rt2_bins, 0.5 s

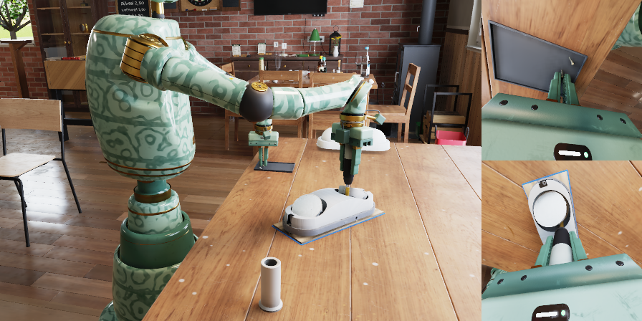R 601 -251 150, -2 -5 -100, 50 -87 3, 30. L 397 202 16, 0 0 -100, -99 16 0, 6. Base. Camera 285 -1315 542, 1 95 -32, 100 -2 -2

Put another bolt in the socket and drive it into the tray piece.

0 128 128 128 128 128 128 255 132 129 128 128 128 128 206 128 128 128
